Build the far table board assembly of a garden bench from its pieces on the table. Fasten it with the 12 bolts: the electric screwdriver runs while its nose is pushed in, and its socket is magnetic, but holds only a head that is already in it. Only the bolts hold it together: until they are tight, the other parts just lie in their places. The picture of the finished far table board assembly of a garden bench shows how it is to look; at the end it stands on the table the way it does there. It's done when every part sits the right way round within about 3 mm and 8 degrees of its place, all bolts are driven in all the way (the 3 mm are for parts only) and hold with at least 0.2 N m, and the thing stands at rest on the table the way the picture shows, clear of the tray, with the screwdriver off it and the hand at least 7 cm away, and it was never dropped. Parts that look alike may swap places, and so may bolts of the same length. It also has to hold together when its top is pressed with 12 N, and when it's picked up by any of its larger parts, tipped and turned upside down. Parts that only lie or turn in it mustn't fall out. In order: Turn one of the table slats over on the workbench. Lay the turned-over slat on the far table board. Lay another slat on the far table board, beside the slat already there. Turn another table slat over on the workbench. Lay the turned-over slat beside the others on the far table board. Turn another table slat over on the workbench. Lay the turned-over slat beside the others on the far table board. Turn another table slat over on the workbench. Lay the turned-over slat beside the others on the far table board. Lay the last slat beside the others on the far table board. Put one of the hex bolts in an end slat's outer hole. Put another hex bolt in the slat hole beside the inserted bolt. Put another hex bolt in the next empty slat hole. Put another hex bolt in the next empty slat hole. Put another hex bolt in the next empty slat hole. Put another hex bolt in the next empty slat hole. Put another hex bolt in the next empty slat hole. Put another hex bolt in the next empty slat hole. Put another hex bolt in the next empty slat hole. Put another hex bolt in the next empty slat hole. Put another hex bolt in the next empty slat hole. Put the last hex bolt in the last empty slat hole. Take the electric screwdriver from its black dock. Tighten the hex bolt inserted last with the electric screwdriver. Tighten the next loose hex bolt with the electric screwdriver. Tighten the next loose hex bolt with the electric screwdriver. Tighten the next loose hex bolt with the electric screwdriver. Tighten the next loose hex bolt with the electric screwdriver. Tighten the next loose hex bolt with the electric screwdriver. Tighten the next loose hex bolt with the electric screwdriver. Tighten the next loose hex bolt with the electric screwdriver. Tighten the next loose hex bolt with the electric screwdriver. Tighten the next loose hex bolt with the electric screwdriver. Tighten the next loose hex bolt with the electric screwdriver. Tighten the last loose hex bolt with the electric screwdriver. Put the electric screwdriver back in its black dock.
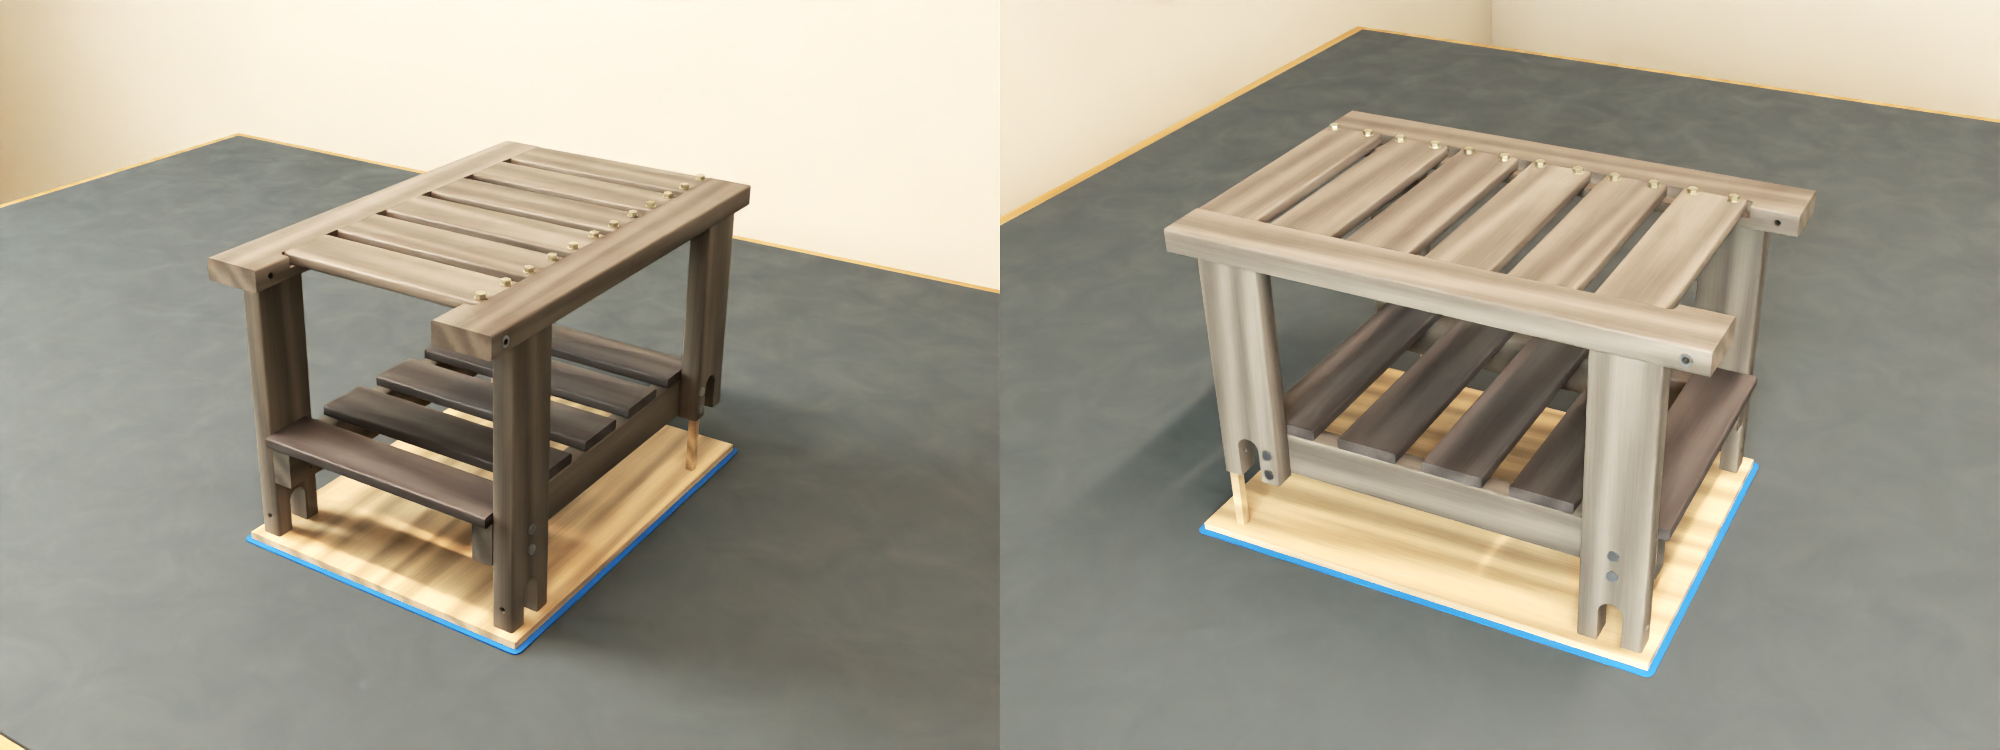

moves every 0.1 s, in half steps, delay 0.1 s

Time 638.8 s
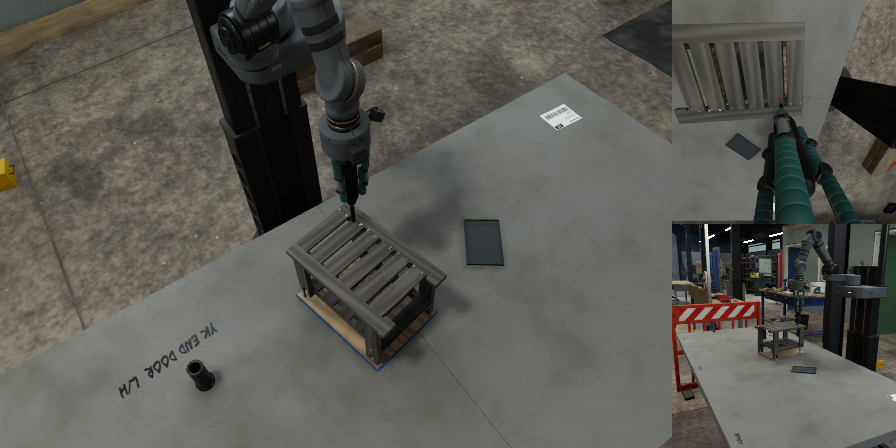C553 R491731445500600499401500510037e471606469

hold
R500508500503502500500
R501498498500500500500
hold
hold
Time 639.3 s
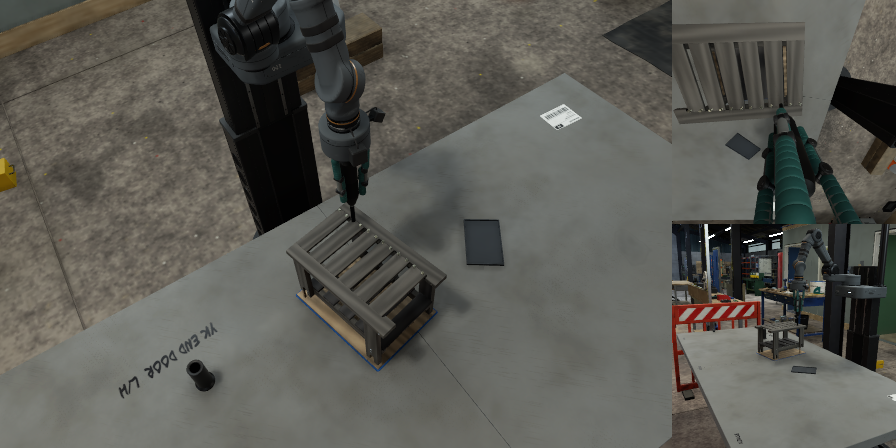C553 R491730445500600499400500509037e471606469

hold
hold
hold
hold
hold
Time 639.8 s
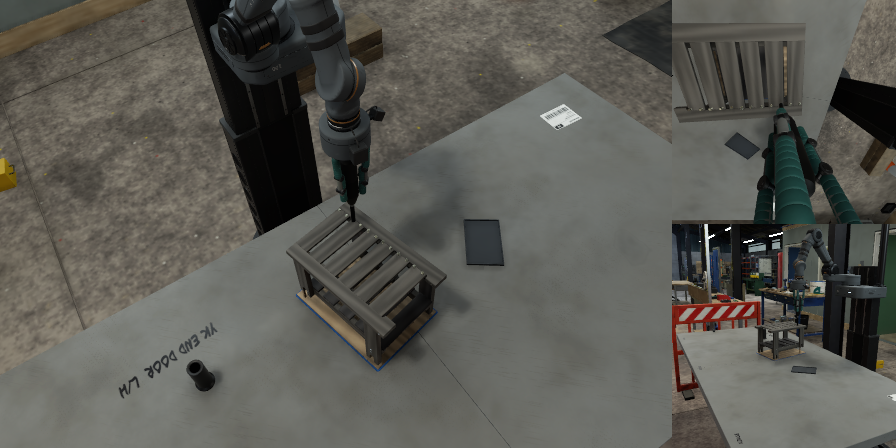C553 R491730445500600499400500509037e471606469

hold
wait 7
R500500500
R500488500
R502480497
R506476492
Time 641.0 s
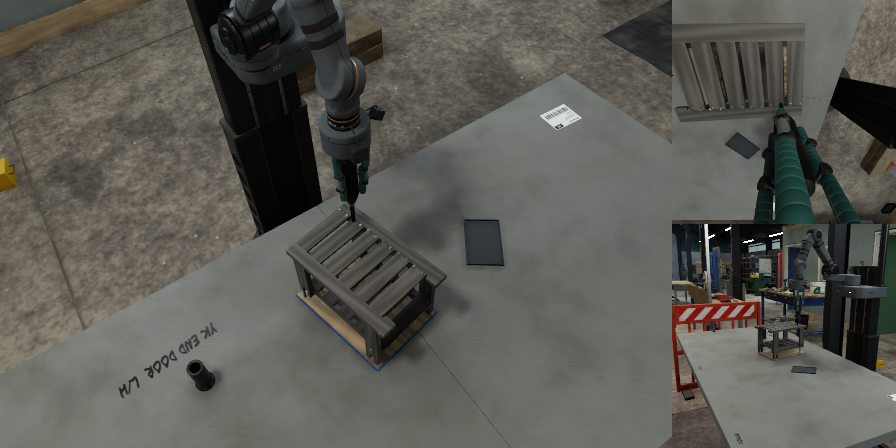C553 R491729445500600499400500509037e470605470

R511480489500498500500
R514490485501498498500
R515498484501498498500
R512500484500498500500
R510500487500498500500
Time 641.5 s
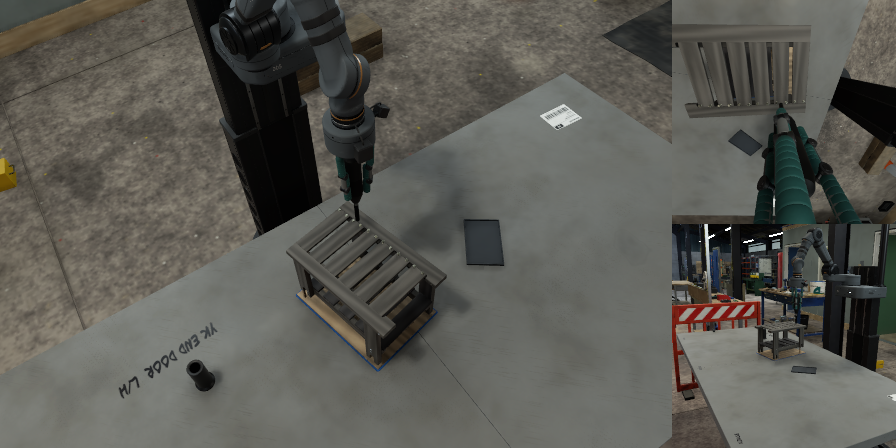C553 R494726442500600500400500508037e471606469

R504498495
hold
hold
hold
hold
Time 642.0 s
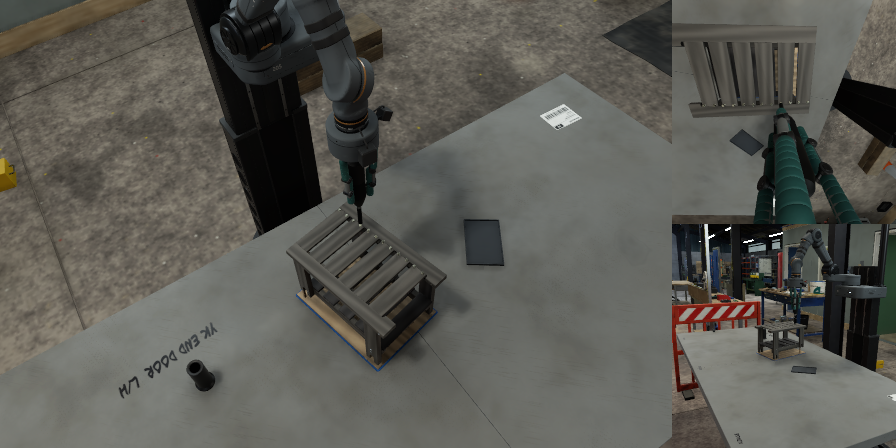C553 R495726441500600500400500507037e471606469

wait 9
R500502500
R500504500
R499506502
R499506502
R500506500
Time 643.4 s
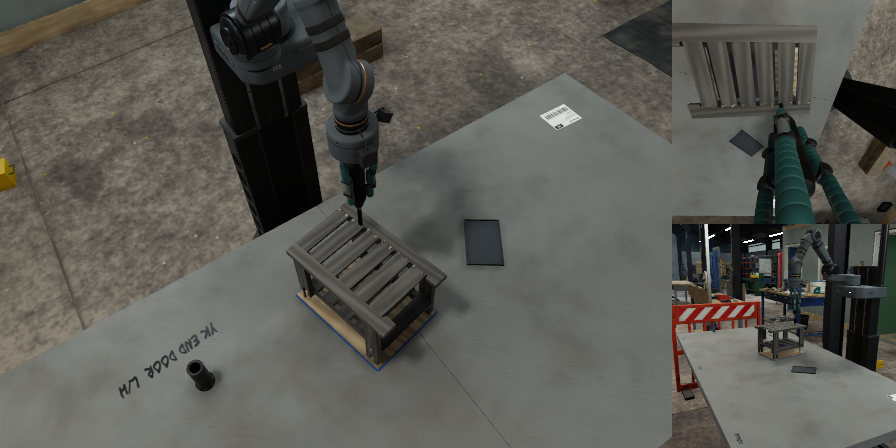C553 R495728441500600500400500507037e472607468

R500506500
R500508500
hold
hold
R500504500
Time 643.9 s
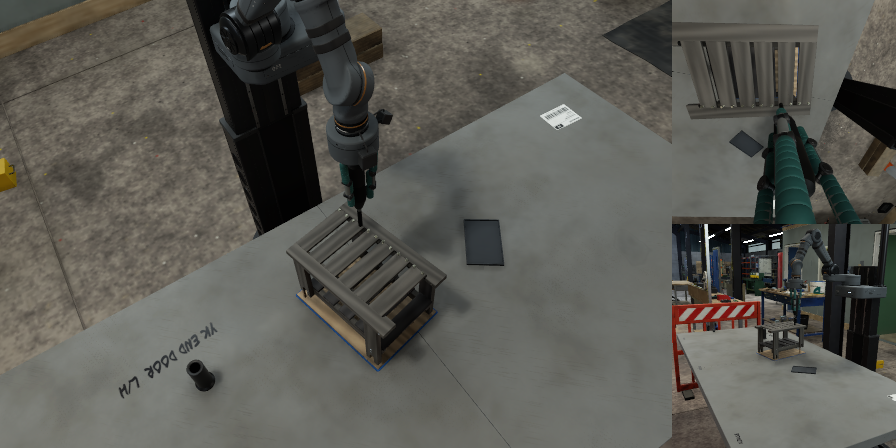C553 R495729441500600500400500507037e473607467

hold
R500504500
R502506501
hold
hold
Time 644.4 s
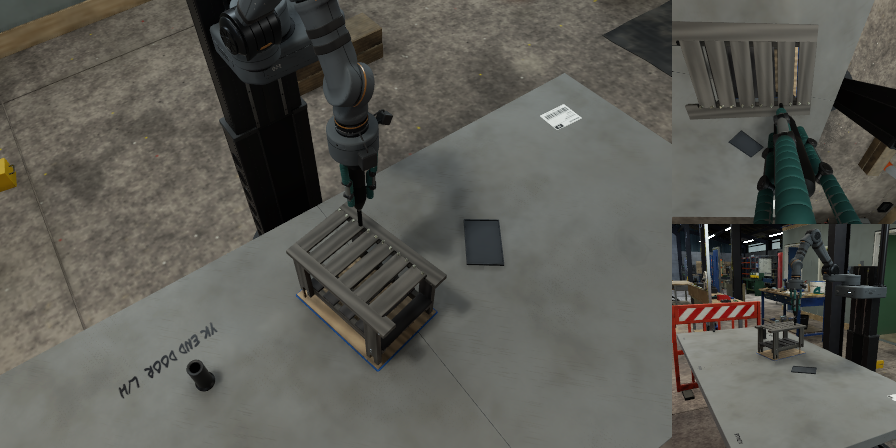C553 R495729441500600500400500507037e473608467

hold
R500506500
hold
hold
hold
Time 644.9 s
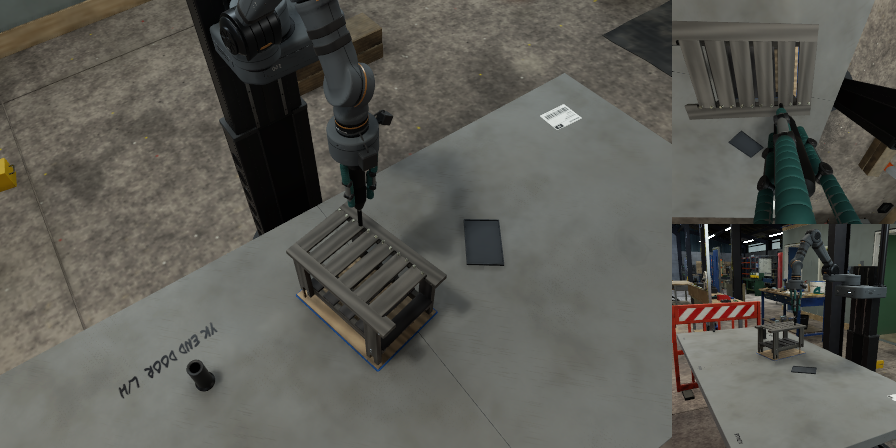C553 R495729441500600500400500507037e473608467

hold
hold
hold
R500506500
hold
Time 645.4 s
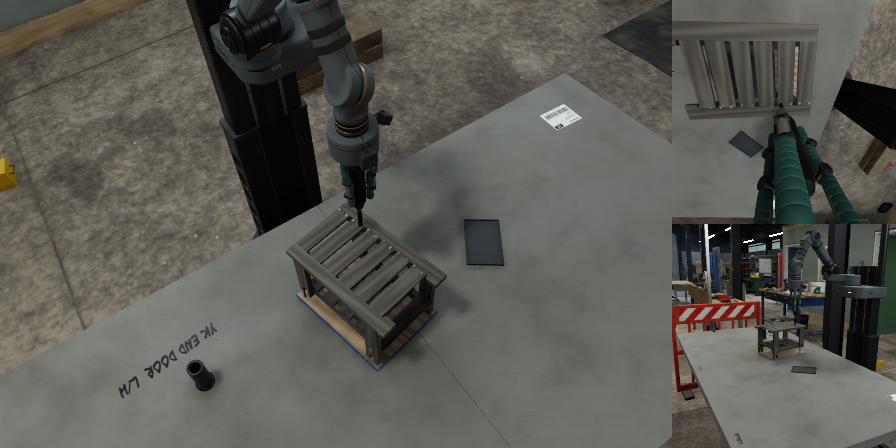C553 R495729441500600500400500507037e473608467

hold
hold
hold
hold
hold
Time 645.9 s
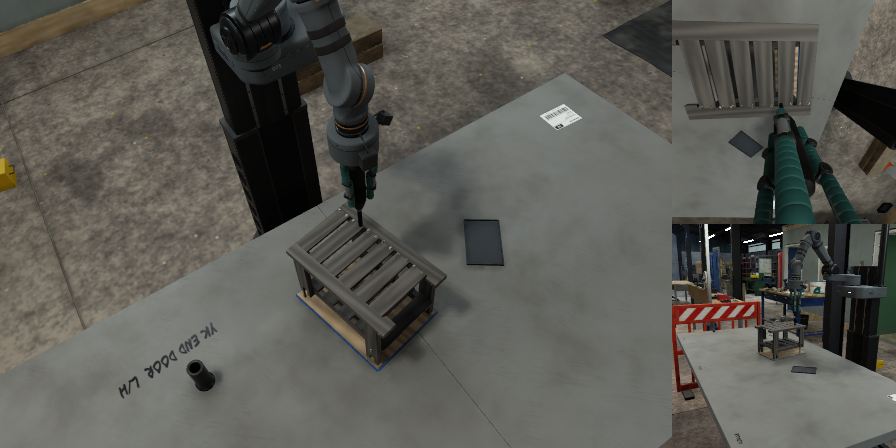C553 R495730441500600500400500507037e473608467

hold
hold
hold
hold
hold
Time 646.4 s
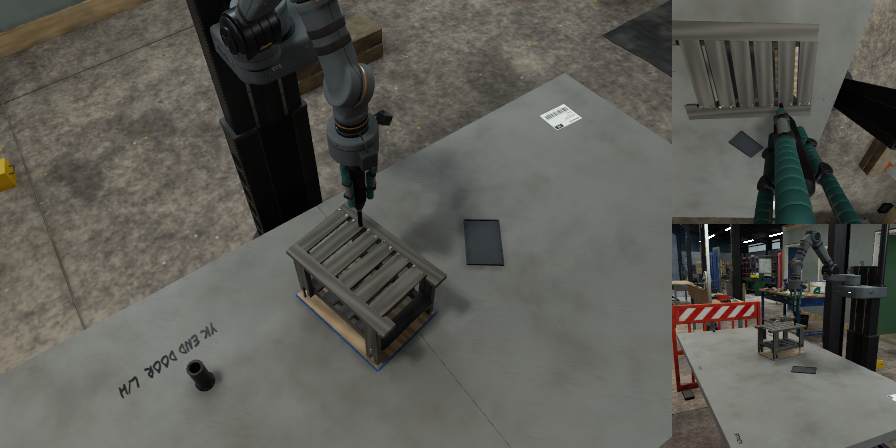C553 R495730441500600500400500507037e473608467

hold
R500506500
hold
R500506500
R500506500
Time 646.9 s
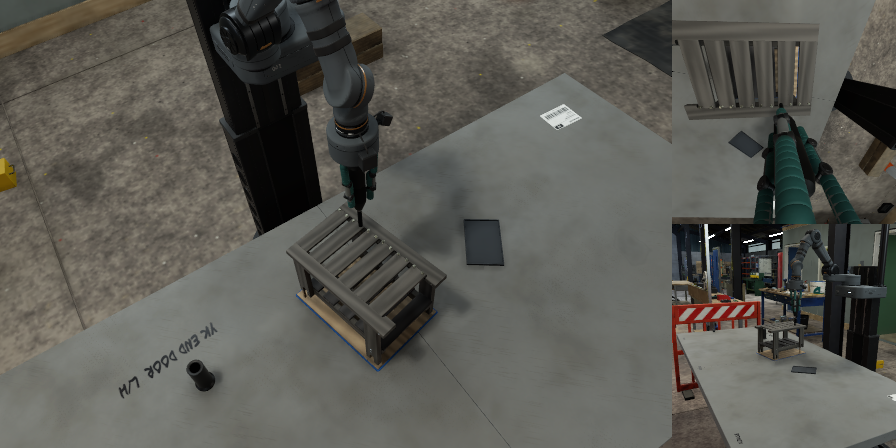C553 R495730441501600500400500507037e473608467

R500508500
hold
R500506500500502500500
R500506500
R500508500
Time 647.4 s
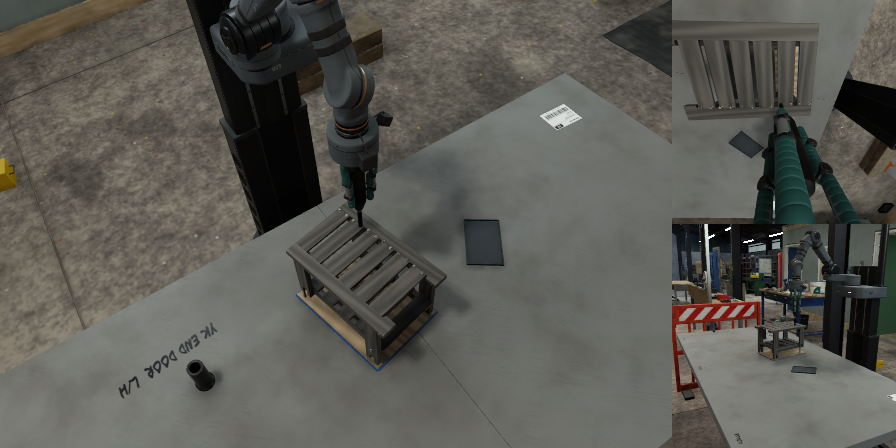C553 R495730441500600500400500508037e473608467

hold
hold
hold
R500508500
hold
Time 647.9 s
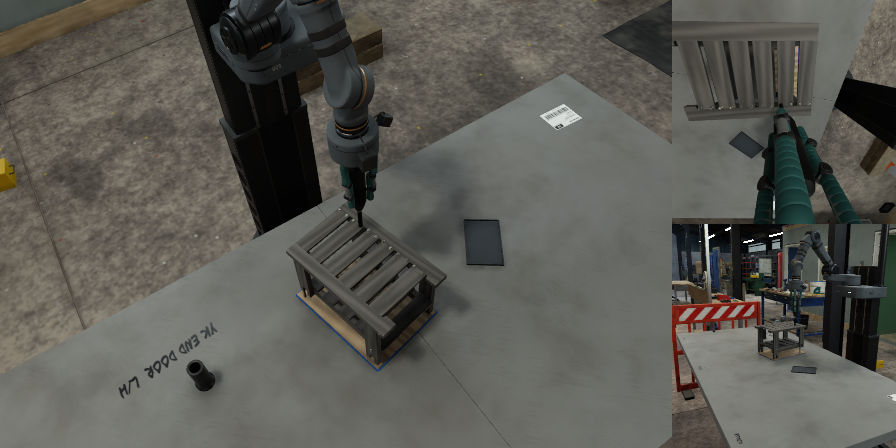C553 R495731441500600500400500508037e474608467

hold
R500508500500502500500
R500508500500502500500
hold
hold
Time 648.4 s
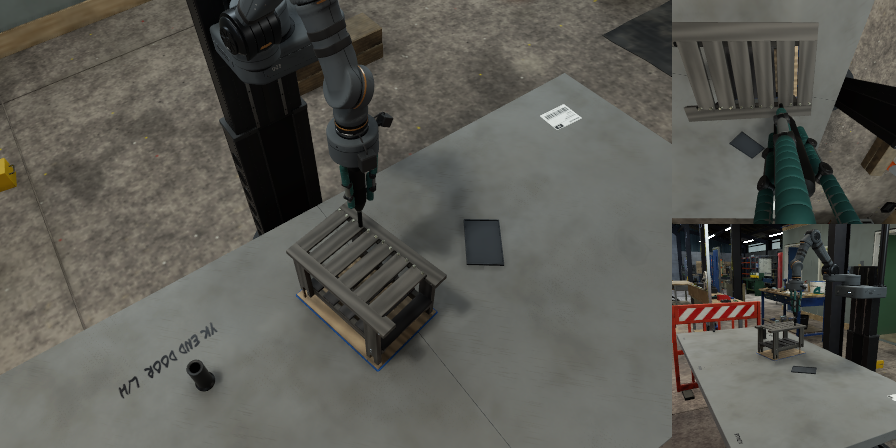C553 R495731441501600500400501509037e473608466

hold
R500508500
R500508500500502500500
hold
hold
